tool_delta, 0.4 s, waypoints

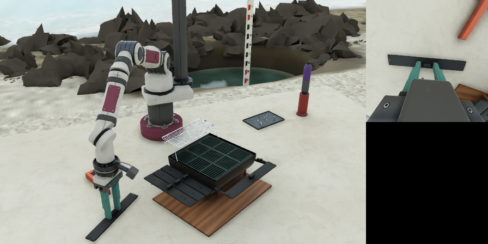R -223 749 875, 0 100 0, 47 0 88, 32. Camera 773, -1 47 88, 100 3 0

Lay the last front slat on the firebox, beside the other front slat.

R500501505
